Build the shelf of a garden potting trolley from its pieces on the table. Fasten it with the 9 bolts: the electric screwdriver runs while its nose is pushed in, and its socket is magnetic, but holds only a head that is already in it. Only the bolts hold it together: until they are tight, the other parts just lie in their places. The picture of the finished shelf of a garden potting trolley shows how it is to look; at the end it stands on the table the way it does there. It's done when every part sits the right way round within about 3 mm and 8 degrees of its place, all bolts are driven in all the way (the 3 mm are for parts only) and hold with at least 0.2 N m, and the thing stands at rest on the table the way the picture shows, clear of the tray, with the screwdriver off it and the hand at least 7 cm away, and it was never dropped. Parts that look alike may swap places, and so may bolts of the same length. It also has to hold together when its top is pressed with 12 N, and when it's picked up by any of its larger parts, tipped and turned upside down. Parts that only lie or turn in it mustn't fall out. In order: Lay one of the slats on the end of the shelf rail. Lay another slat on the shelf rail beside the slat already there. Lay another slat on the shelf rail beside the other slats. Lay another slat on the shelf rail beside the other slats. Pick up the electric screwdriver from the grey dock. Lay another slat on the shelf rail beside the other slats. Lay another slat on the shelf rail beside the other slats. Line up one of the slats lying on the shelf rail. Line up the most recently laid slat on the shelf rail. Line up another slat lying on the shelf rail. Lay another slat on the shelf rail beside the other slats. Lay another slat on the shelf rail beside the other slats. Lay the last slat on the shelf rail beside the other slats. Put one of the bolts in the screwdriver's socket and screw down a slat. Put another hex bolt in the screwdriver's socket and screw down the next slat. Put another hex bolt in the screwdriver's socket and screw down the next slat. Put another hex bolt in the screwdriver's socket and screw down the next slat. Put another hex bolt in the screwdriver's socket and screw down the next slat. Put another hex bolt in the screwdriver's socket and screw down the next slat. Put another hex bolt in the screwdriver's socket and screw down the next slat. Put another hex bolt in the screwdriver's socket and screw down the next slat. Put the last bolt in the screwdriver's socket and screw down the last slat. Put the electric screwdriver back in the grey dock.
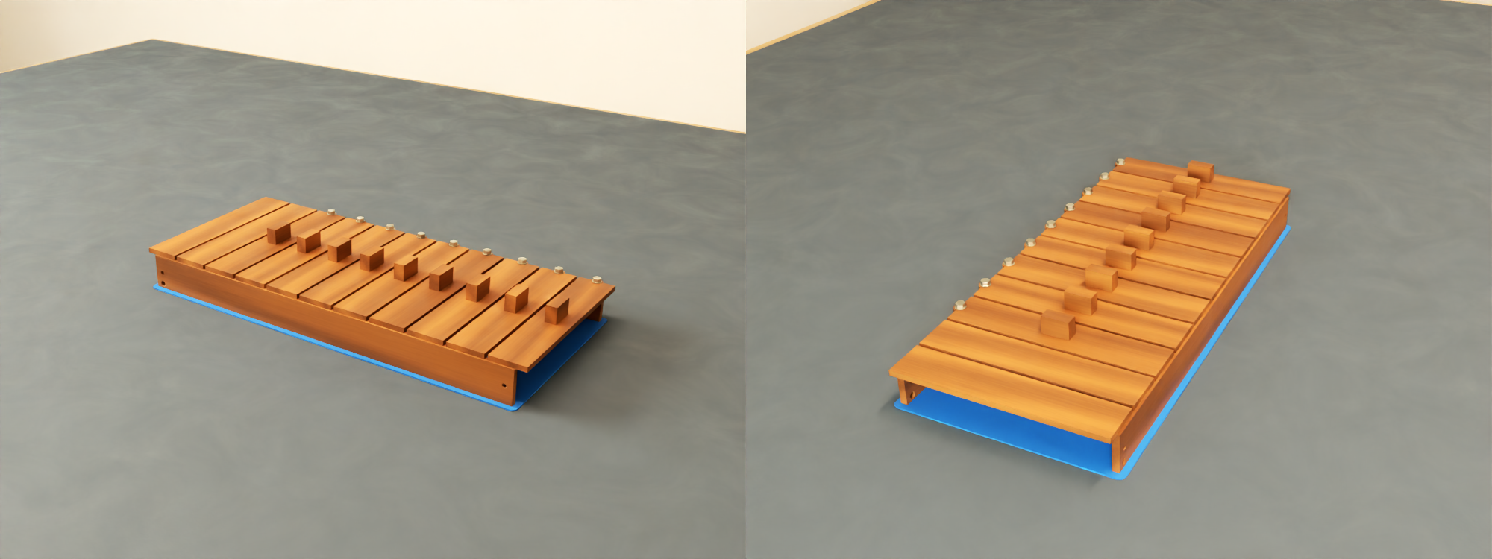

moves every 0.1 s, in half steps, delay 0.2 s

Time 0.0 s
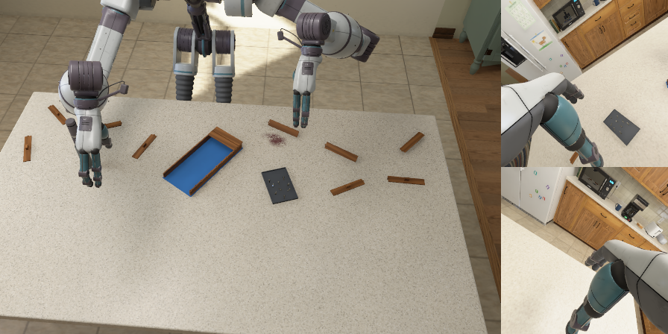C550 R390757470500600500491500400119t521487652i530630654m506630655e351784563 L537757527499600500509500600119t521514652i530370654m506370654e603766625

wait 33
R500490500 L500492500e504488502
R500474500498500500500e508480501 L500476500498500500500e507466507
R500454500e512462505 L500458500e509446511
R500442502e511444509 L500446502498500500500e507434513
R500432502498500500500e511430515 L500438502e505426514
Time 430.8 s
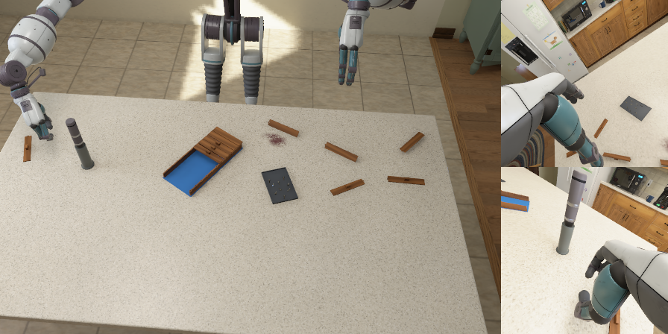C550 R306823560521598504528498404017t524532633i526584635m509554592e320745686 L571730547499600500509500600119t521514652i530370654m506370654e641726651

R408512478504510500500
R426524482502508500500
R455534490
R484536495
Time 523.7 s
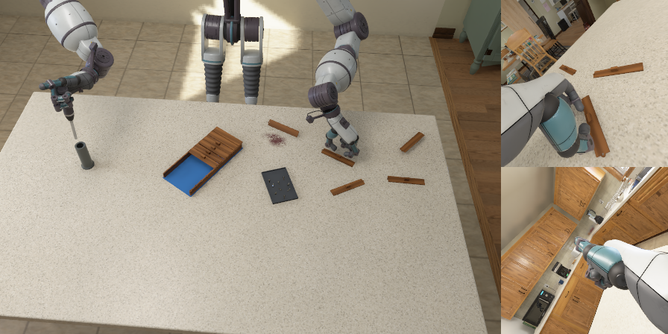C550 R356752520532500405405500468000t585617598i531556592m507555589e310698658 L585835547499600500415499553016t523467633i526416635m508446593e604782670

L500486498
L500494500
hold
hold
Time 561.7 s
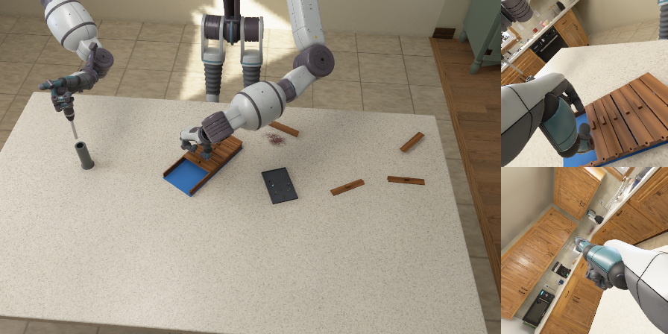C550 R356751520532500405405500468000t585617598i531555591m507554588e310698658 L450819533498600499583501444016t524467633i526416635m508446593e555761586

Rm500500496 L591504551508498497500
L589504553508498497500
L589504553508496495500
Ri501500496 L589502551508496495500e580488539
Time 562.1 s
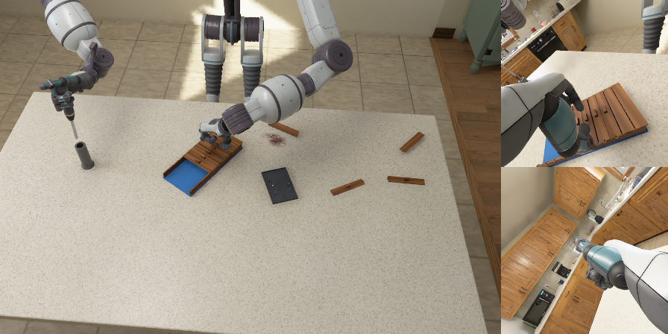C550 R357751520532500405405500468000t585617598i531555591m507554588e310698658 L469819543501600503584501445016t524467633i526416635m508446593e572761592

L590504549508498495500
Rm500501495 L590504549510498495500
L590506549510498495500
L590504549508498495500
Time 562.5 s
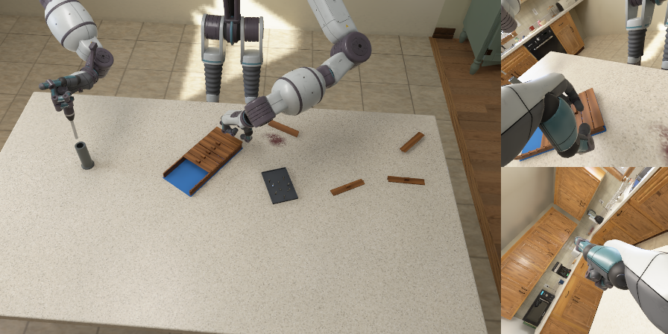C550 R356751520532500405405500468000t585617598i532555591m507554588e310698658 L488819554504600507585501447016t524467633i526416635m508446593e590759602

L588504549508498495500
L588502549508498495500
Ri500500496 L588504549508498495500
L588506549508498495500e564462547
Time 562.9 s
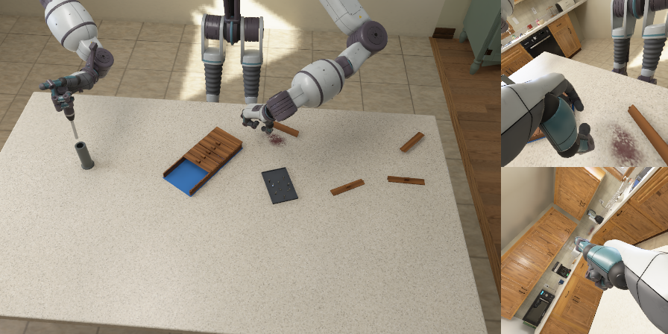C550 R357751520532500405405500468000t585617598i532555591m507554587e310698658 L508820565507599513586501449016t524467633i526416635m508446593e605755613

L587506551508498495500
L576514544508496495500
L557526533
L534534519504500498500
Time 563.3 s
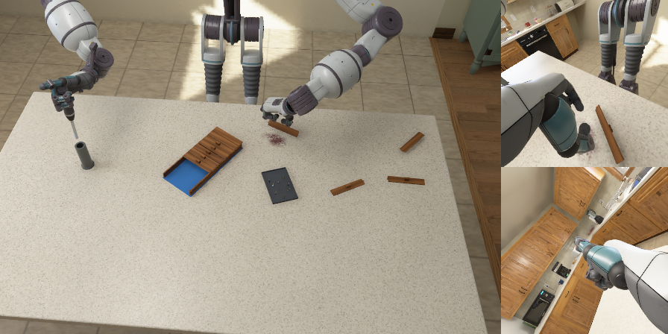C550 R357752520532500405405500468000t585617598i532555591m507554587e310698658 L527821576510598517587500450016t524467633i526416635m508446593e620747624

L515534507
L502524500
hold
L500502500
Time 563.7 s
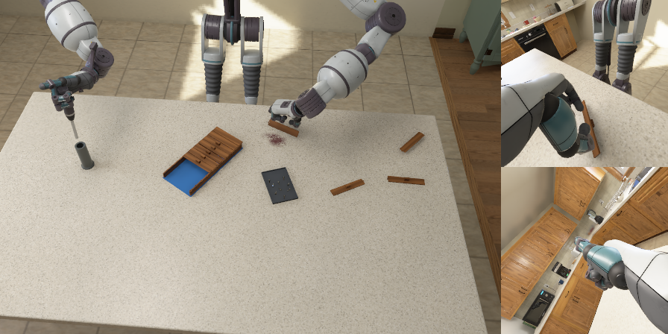C550 R357752520532500405405500468000t585617598i532555591m507554587e310698658 L533828580511598520587500451016t524467633i526416635m508446593e623746629

hold
hold
hold
hold
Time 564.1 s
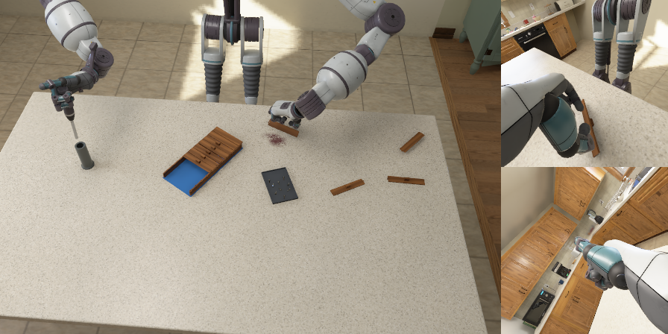C550 R357751521532500405405500468000t585617598i532555591m507554587e310698658 L533829580511597519587500451016t524467633i526416635m508446593e623747629

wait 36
L503502506
L505506514
L508512523
L511518529
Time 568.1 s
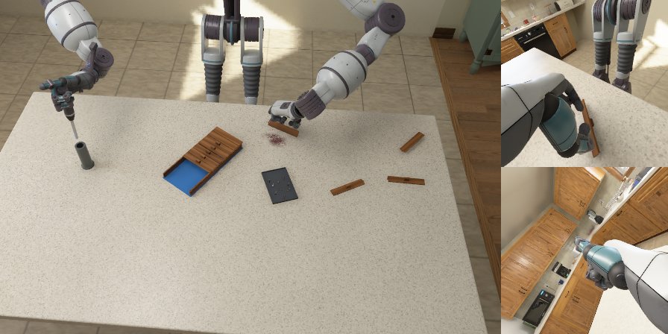C550 R356752520532500405405500468000t585617598i532555591m507554587e310698658 L533829580511597519587500451016t524467633i526416635m508446593e623746629

L508528525
L503536516
L500534504
L498528496
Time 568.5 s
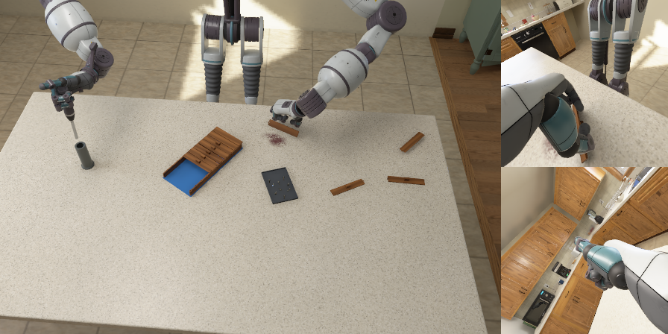C550 R357751521532500405405500468000t585617598i532555591m507554587e310698658 L535833585511597519587500451016t524467633i526416635m508446593e625746632

L495514490
L493502487
L493494485
L491492487
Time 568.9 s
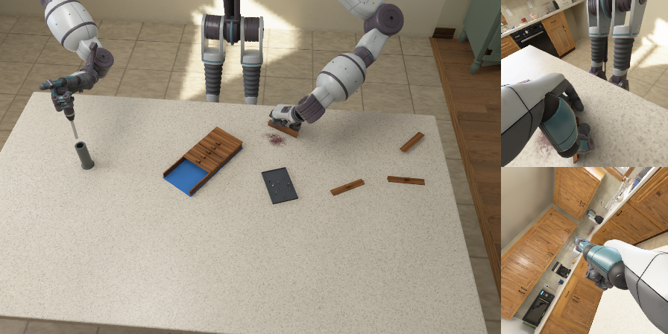C550 R356752520532500405405500468000t585617598i532555591m507554587e310698658 L535839585511597520587500451016t524467633i526416635m508446593e623749632

L491492489
L493492489
L493492487
L493494487
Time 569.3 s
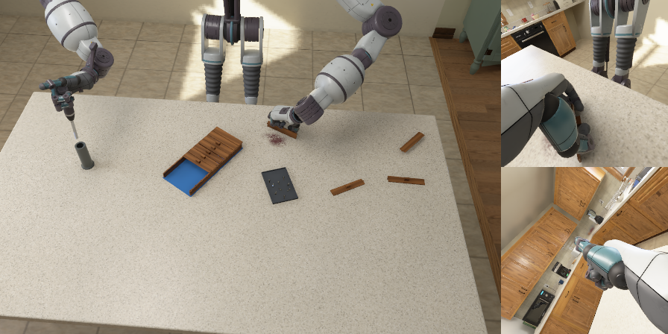C550 R357752520532500405405500468000t585617598i532555591m507554587e310698658 L533837582511597520587500451016t524467633i526416635m508446593e621750630

L493496487
L491496485
L489496483
L491494483
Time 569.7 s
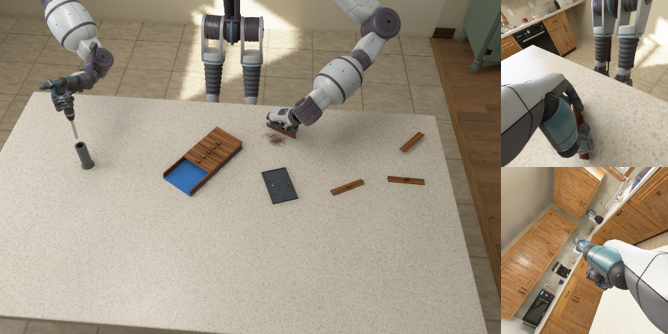C550 R357752520532500405405500468000t585617598i532555591m507554587e310698658 L531836579511597519587500451016t524467633i526416635m508446593e620751628

L491486485
L491480485
L491482489
L493486493
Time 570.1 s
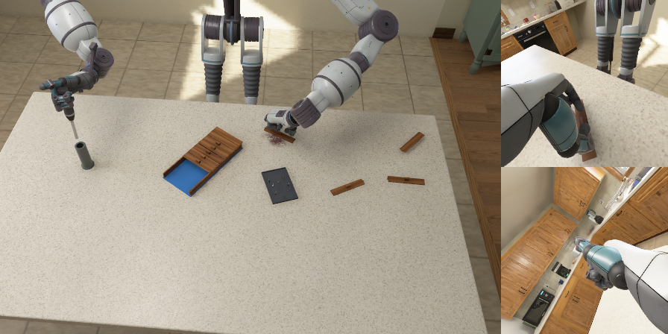C550 R357752520532500405405500468000t585617598i532555591m507554587e310698658 L529834575511597520587500451016t524467633i526416635m508446593e617752625

L496492496
hold
hold
hold
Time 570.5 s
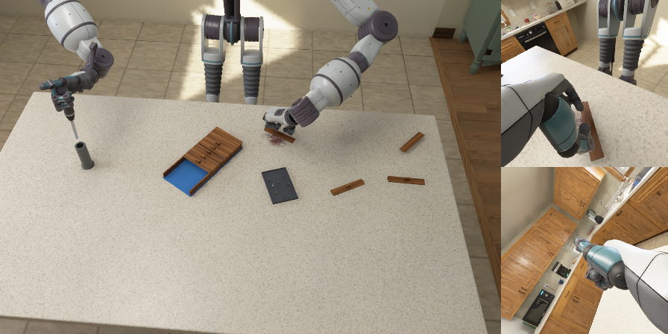C550 R357752520532500405405500468000t585617598i532555591m507554587e310698658 L528831574511597519587500451016t524467633i526416635m508446593e617751624

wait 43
L500506500
L498516498500502500500e493502493
L498526498500504500500
L500528498500504500500
L502526504
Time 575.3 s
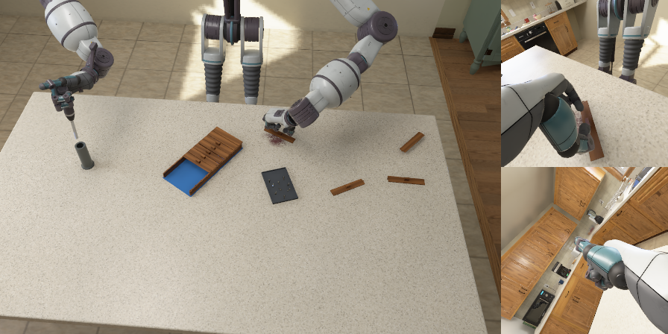C550 R357751521532500405405500468000t585617598i532555591m507554587e310698658 L527833574511597520587500450016t524467633i526416635m508446593e616752623

L502518504
L502512502
hold
hold
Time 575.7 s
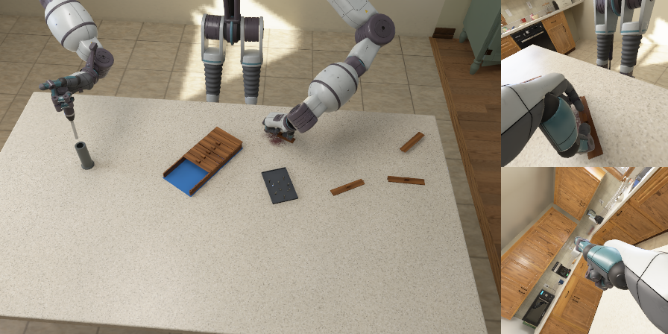C550 R357752520532500405405500468000t585617598i532555591m507554587e310698658 L527838574511597520586500449016t524467633i526416635m508446593e614754623

Lt500498500i500502500
Lt500495500i500505500
hold
Li500505500
Li500505500
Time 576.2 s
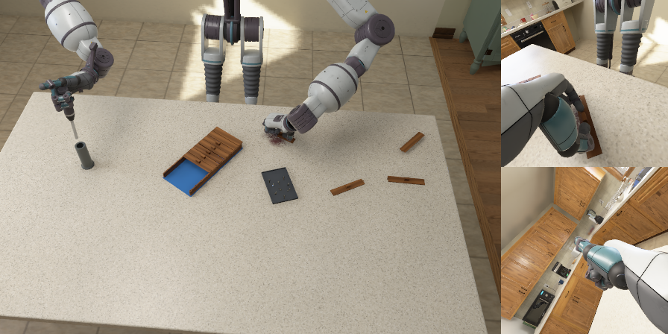C550 R356752520532500405405500468000t585617598i532555591m507554587e310698658 L528839574511597519586500449013t524466633i526418635m508446593e614754623

Lt500499500i501505500
Lt500498500i501505500
Lt500497500i501505500
Lt500501500i500501500
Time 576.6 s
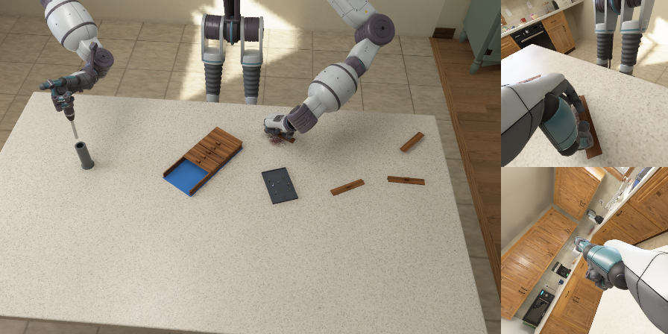C550 R357752520532500405405500468000t585617598i532555591m507554587e310698658 L528839574511597519586500449007t524462633i526424636m508446593e614754623

Lt500499499i500502499m500500499
L500496500t501496498i501504497m500501496
L500484500t501495498
L500470500m500500496
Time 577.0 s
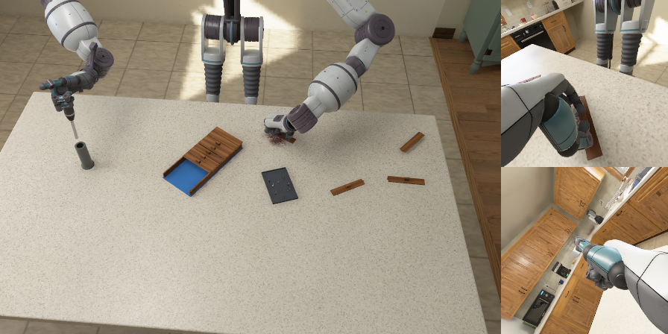C550 R356752520532500405405500468000t585617598i532555591m507554587e310698658 L528839574511597519586500449006t524462633i527426636m508446593e614754623

L502452502t501494498i501505498m500500496
L502442502i500505498m500500496
L500452500m500500496
L500472500m500500496
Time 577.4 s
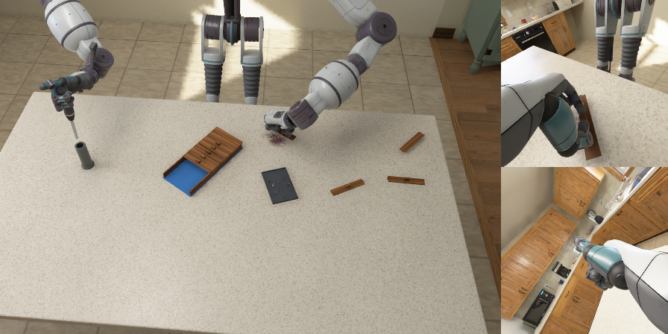C550 R357752520532500405405500468000t585617598i532555591m507554587e310698658 L528832574511597519586500449004t524461633i528427635m508446587e616752623

L500488500m500500496
Lm500500496
Lm500499497
hold
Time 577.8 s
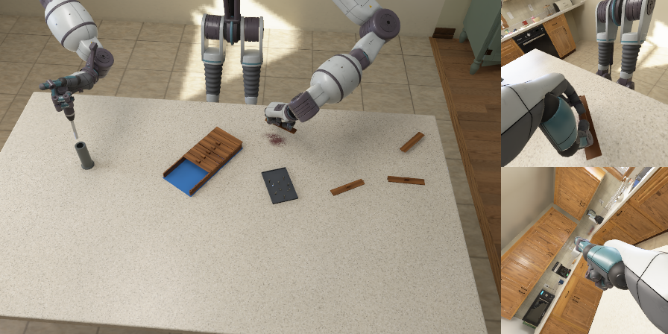C550 R357752520532500405405500468000t585617598i532555591m507554587e310698658 L528825574511597519586500449003t524461633i527427635m508446582e618749623

Lm500498499
hold
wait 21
L500498500500498500500
L496498496500494500500
